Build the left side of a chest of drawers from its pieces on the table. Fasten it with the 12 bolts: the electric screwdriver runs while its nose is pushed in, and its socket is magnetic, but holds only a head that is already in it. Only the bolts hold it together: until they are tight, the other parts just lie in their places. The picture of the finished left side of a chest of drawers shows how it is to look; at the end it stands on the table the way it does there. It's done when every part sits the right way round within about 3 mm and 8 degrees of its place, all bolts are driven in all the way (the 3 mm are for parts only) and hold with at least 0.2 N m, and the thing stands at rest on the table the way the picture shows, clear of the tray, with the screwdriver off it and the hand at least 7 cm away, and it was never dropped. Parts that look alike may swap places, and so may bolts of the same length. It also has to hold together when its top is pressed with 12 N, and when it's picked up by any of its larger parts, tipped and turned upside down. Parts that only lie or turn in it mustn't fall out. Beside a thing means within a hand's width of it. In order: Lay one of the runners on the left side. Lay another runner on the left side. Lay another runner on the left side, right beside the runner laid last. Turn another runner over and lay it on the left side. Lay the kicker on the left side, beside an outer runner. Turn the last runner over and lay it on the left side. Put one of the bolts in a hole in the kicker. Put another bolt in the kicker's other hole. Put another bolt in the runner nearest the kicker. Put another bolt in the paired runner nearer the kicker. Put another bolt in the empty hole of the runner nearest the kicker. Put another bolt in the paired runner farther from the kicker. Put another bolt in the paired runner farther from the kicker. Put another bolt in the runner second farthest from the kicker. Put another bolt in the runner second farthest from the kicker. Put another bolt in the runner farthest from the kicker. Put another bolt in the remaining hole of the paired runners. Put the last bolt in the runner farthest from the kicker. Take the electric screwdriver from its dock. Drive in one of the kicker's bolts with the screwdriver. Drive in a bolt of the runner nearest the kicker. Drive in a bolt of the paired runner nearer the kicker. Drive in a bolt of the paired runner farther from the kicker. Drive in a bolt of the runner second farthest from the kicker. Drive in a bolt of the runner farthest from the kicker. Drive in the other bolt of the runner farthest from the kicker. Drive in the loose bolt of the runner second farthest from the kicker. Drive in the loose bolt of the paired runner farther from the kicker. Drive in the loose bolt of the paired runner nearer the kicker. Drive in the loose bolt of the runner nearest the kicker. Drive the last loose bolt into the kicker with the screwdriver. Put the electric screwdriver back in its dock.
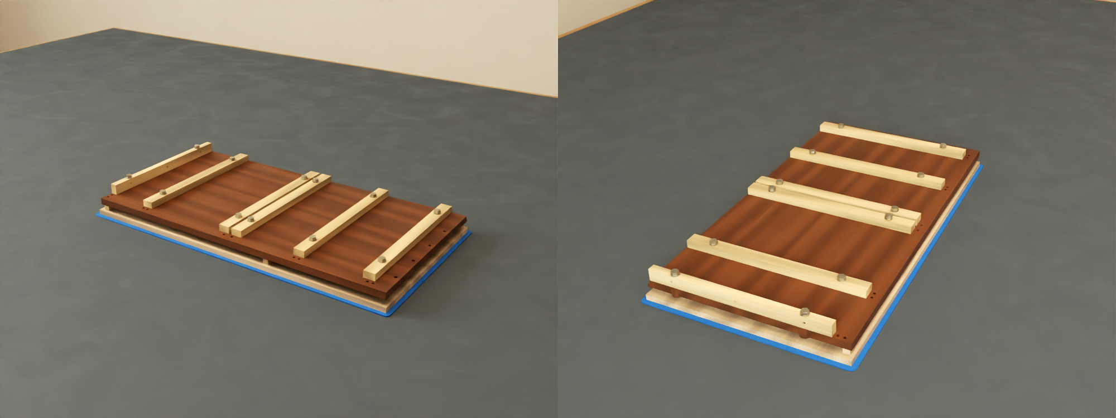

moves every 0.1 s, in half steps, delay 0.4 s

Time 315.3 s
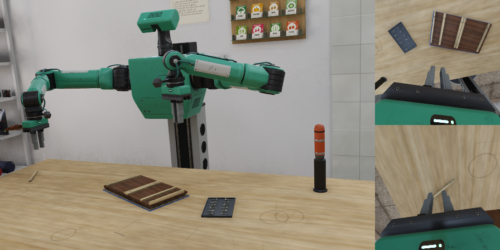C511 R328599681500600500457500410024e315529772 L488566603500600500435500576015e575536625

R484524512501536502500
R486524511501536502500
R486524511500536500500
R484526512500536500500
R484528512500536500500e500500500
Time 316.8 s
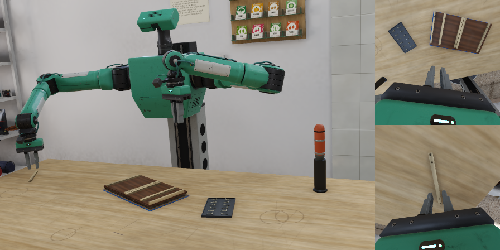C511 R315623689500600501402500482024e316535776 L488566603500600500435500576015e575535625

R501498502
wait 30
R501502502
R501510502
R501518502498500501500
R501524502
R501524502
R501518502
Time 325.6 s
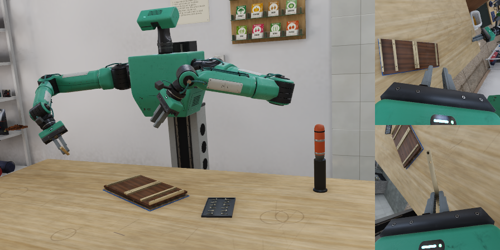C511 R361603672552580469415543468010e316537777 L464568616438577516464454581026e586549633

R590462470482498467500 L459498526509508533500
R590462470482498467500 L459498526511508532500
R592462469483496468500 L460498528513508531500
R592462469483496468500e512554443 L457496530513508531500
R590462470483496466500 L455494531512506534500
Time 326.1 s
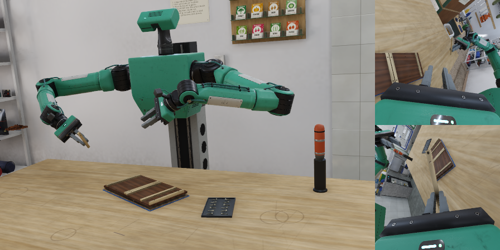C511 R389591662576550460435561455010e315542769 L452568623417548528490438578026e585559635

R585464470484498468500 L452496530513506531500e453570509
R580470472487498473500 L450498531511506528500
R561478479491498482500 L459496526508506521500
R540486487495500489500 L471498518505502511500
R520492495497500495500 L486498511502500504500
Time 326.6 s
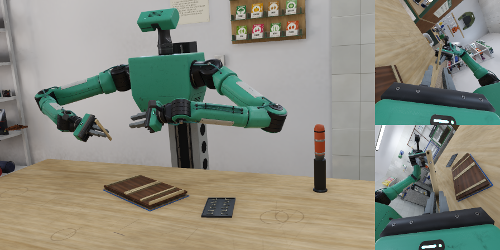C511 R414581653589518457458570442010e318556755 L440567631409517539517430570026e577576637

hold
hold
L501498502
hold
hold
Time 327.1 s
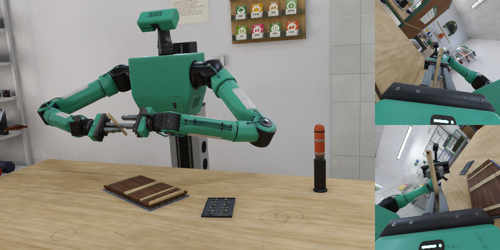C511 R428576647591500457470571436010e324569746 L430567636409500543530429564026e567588639

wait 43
L494498505
L485496510
L477496513
L474498515502500499500
L477498511
L485498510
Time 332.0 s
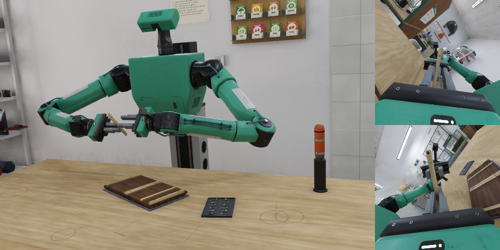C511 R428576647591500458470571436010e324569746 L429567637410500543530429564026e567588638

L492500506
L497498504
Le498494496
hold
hold
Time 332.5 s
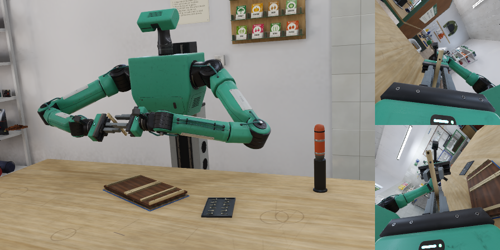C511 R428576647591500458470571436010e324569746 L423567639410500543530429563026e561588637

L501500502500500500475
hold
hold
hold
hold
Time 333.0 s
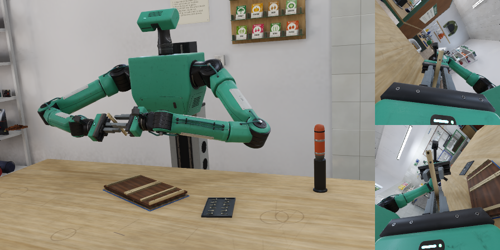C511 R428576647591500458470571436010e324569746 L423567639410500543530429564026e561588636

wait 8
R502498504498500501515
hold
R501498502500500500500
L503498501
hold
hold
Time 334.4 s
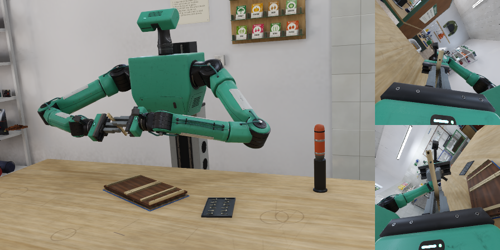C511 R428576647591500458470571436022e324569746 L423567640410500543530429564010e561588636

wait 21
R495498504
R481498511
R467498518501500502500
R456498524503500507500
R451496524508500516500 L500502500498498496500
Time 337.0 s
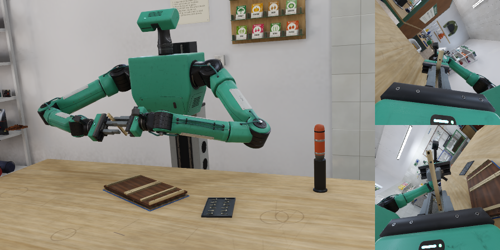C511 R428576647591500457470571436025e324568746 L423567639410500543530429564010e561588636

R455494522510498526500 L502512495495496489500
R459494520513498531500 L504522489490496480500
R459494520516500532500 L506530486487494473500
R458494523517500534500 L507534483487492469500
R458494523517500534500e491422513 L507534483487492469500
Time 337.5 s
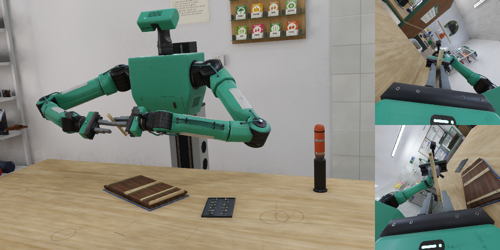C511 R418575652590507457465571439025e320561754 L423567639409501542529429564010e562587636

R457492521517500534500 L506534481486492467500e499436470
R458492523517500534500 L506536481488492466500
R456492524515498535500 L506536481489492468500
R456492524514498533500 L509536482489492468500
R455492522516500532500 L509534482491492467500e479456479
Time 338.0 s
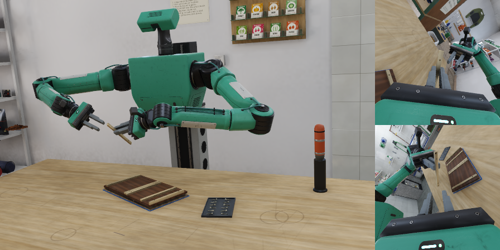C511 R404574658581544462442564450025e315539759 L424577635411531534504432574010e565573629

R454492524517500534500 L509534482491492467500
R453490523517500534500 L509536482490492465500
R453490523517500534500 L509538482490494465500
R454490524517498534500 L509536482491494467500
R456490524516498532500 L511536481492492466500
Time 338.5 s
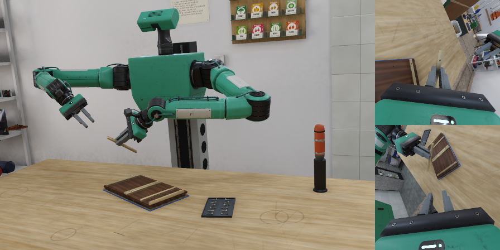C511 R393572663565569469426551457025e315526763 L426586630422558524481442579010e561559623

R456490524516500532500e507468488 L512536483492492466500
R454488524517500534500 L512536483493492468500e455478486
R454486524517498534500 L513536485493492468500
R454486524517498534500 L514538482492492466500
R458488523516498532500 L514542482494492465500
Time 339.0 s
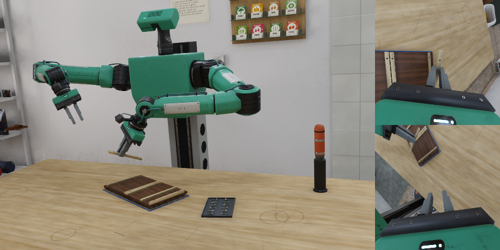C511 R378570670537591483411529464025e316518763 L428598623446584512457460581010e552552618

R464488517513500527500 L512542483495492467500
R476490514509500518500 L513544485495492467500
R491494509504500509500 L514548487495492467500
R499498503 L510548488498494472500
L507540492498496483500
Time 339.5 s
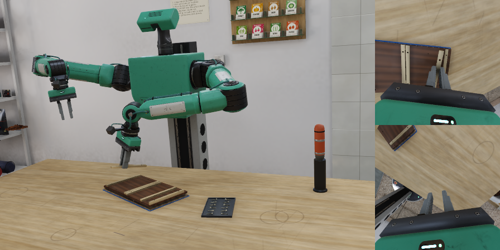C511 R366567676509600496406507466025e318510761 L431608619472596505443480579010e539547615

R503498501 L505528497498498492500e479504502
L504512500
hold
L503498501500500500500
hold
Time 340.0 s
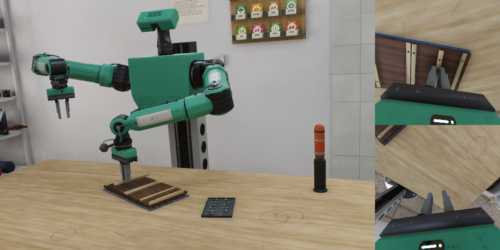C511 R362566677501600500406501466025e318509760 L434622615499600501435499576010e526549615

hold
L501498502
hold
hold
hold
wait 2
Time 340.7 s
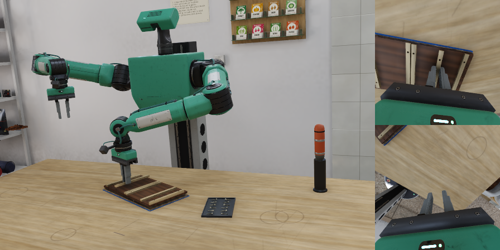C511 R362566678501600500406501466025e318508760 L434623615500600500435500576010e525549615

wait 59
L503502501
L500512500
L500516500499500498500
L501512502
L503506501
hold
L503500501501500502515
L503500501500500500509
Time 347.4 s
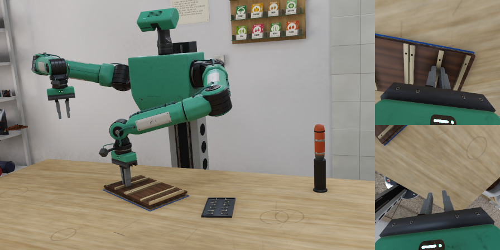C511 R362566677501600500406501466025e318508760 L433626615501600500435500576010e524550615

hold
hold
hold
hold
hold
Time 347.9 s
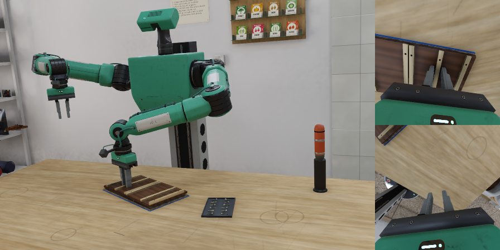C511 R362566678501600500406501466025e318508760 L433626615501600500435500576019e524550615

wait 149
L503486501
L506470499
L525458488498506505500
L550454474494512510495
L573462462490516512500
L584474457489518514500e604480508
L586482454490520516500
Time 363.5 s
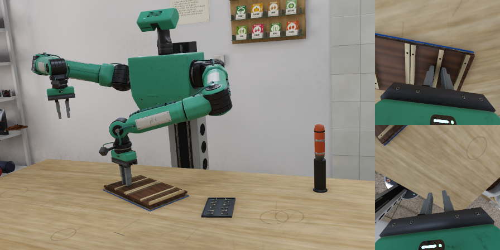C511 R362566677501600500406501466025e318508760 L434623614501600500435500576019e525549615

L586486454490520516500
L586490454490520516500
L587494455493520517500e601496538
L586496456493520517500
L585498455493520517500
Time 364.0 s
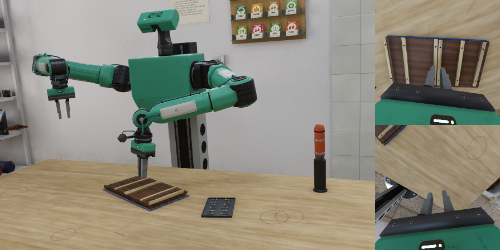C511 R362566678501600500406501466025e318510760 L450615605490599493445500584014e551544616

L586500456493520517500
L585502459494520519500
L584502457495520518500e562496545
L586506456495520518500
L586508456495520518500
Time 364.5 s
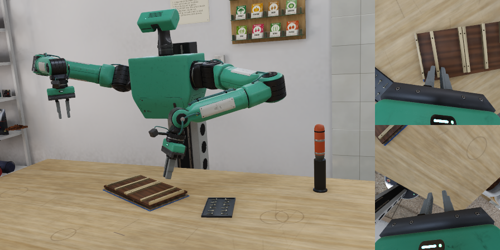C511 R362566677501600500406501466025e318509760 L476613591470595489465500594014e579543628

L585512461496520520500
L585512461496520520500
L584516462498522519500
L578522464499520516500
L568526467499518516500e490516494
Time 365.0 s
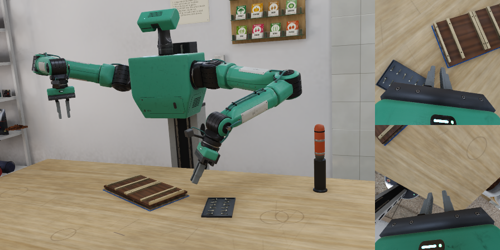C511 R362566677501600500406501466025e318509760 L500615578452587492483500599014e596543640

L547528477499512512500
L523528487498506505500
L507516497499504503500
L501504502
hold
